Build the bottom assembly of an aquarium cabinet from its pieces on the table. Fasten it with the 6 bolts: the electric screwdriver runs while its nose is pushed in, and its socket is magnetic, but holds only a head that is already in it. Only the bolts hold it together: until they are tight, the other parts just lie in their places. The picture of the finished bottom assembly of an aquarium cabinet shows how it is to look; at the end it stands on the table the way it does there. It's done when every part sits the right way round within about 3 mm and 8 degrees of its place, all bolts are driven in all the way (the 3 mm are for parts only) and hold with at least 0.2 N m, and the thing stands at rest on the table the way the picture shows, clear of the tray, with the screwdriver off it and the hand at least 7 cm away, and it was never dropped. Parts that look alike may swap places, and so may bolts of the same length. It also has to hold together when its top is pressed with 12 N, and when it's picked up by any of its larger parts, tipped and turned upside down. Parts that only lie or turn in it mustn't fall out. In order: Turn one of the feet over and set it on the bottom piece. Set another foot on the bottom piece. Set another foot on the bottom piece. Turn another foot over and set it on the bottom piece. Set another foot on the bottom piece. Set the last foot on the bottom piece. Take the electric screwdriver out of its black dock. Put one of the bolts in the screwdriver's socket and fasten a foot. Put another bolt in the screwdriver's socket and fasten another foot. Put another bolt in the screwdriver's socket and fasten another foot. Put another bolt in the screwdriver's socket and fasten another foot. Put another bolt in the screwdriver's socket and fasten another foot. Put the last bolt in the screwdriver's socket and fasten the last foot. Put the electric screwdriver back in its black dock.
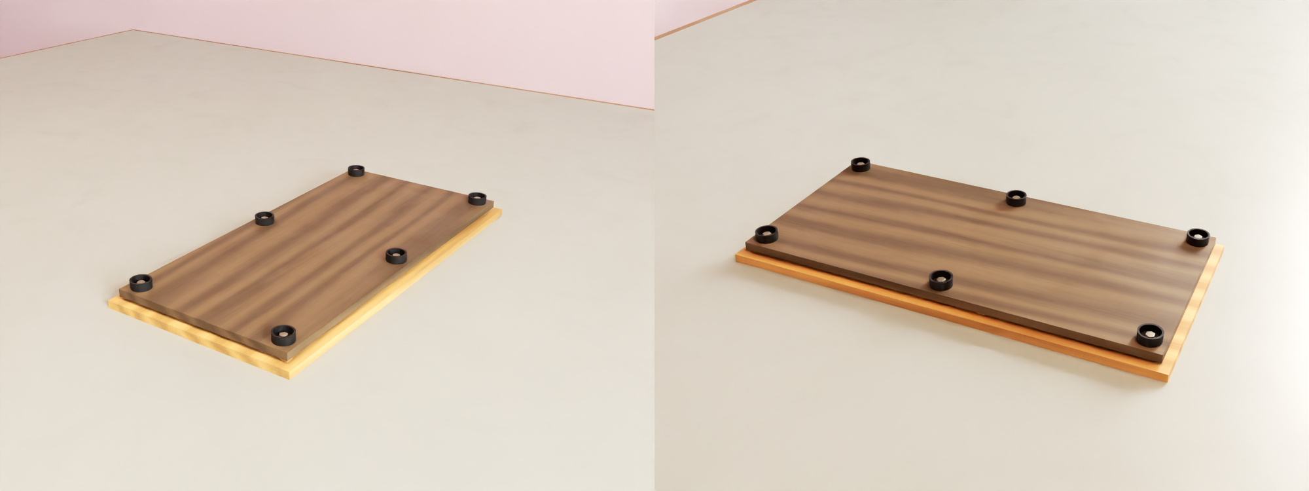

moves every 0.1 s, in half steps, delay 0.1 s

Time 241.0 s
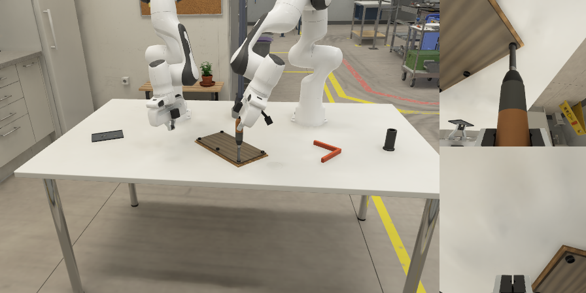C525 R445649613513599493554499584002e433509684 L514630570452588498505500400030e586518650

R609512494498486500500
R610514490498494498500
R612516487
R611516485500498498500
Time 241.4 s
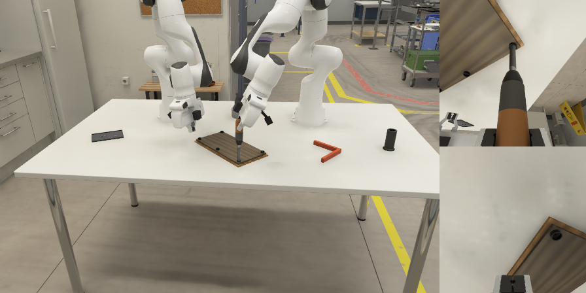C525 R468651612513599493547500588002e437511679 L514630570452588498505500400030e586518650

R611516485
R607518484
R585530488
R559546491
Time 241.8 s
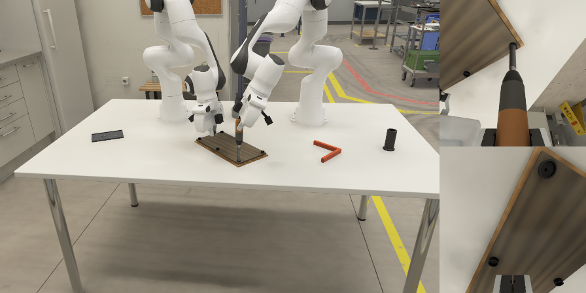C525 R491655609514599493546500589002e444516670 L514630570452588498505500400030e586518650

R531546494
R511536496
R501518496
R500508500
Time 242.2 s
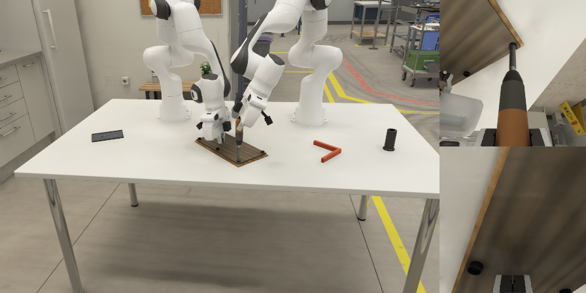C525 R497664608514599493546500589002e451523662 L514630570452588498505500400030e586518650

hold
hold
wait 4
L500508502
L500510502
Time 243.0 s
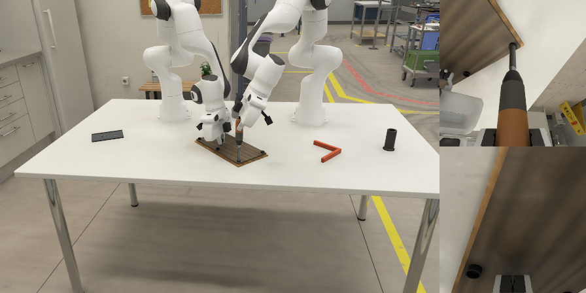C525 R497664608514599493546500589002e451523661 L514630570452588498505500400030e586518650

hold
hold
hold
hold
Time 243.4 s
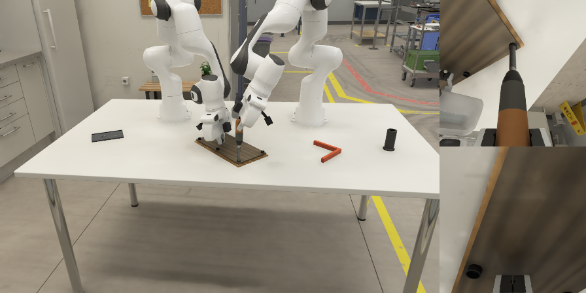C525 R497664608514599493546500589002e451523661 L514631570452588498505500400030e586518649

hold
hold
hold
hold
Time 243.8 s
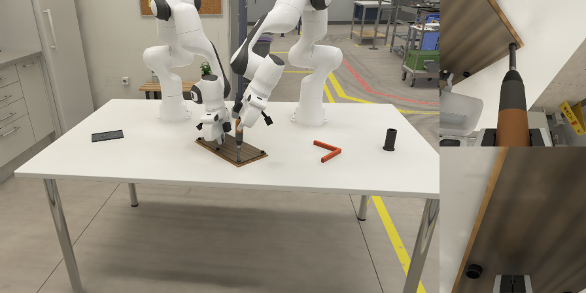C525 R497664608514599493546500589002e451523661 L514631570452588498505500400030e586518649

hold
hold
hold
hold
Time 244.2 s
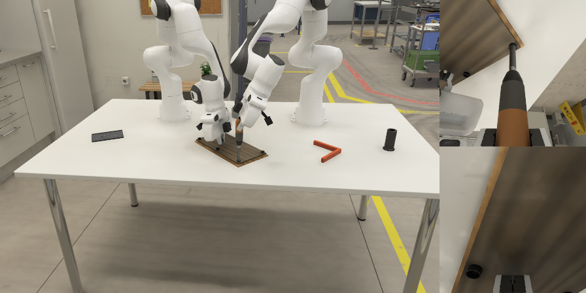C525 R497664608514599493546500589002e451523661 L514631570452588498505500400030e586518649

hold
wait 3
R500502500
R500508500 L500508500
R500512500 L500510500
